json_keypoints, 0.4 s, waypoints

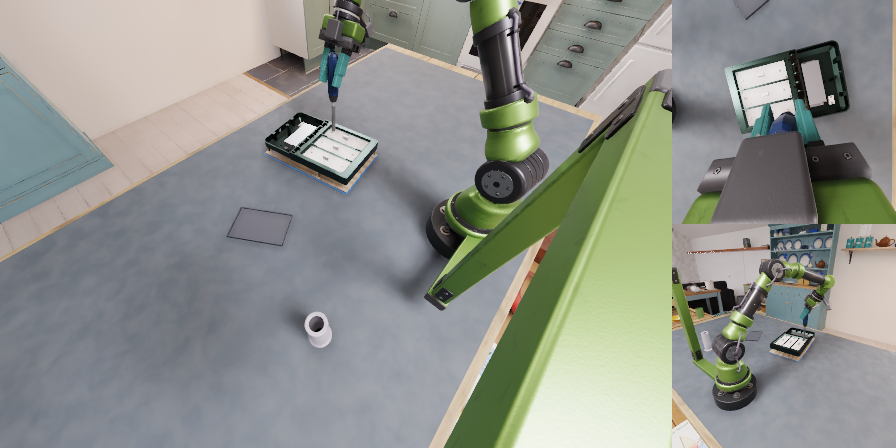R 476 -33 216, -3 49 -87, 100 9 1, 33. Camera 27 448 533, 36 -41 -84, -75 -67 0
{"arm": {"points": [480.6, -91.2, 320.2, 450.2, -34.9, 215.3, 502.6, -30.1, 215.9]}}

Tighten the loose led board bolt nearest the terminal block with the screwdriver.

{"arm": {"points": [481.2, -92.0, 320.5, 466.3, -33.6, 216.2, 486.4, -31.8, 216.3]}}
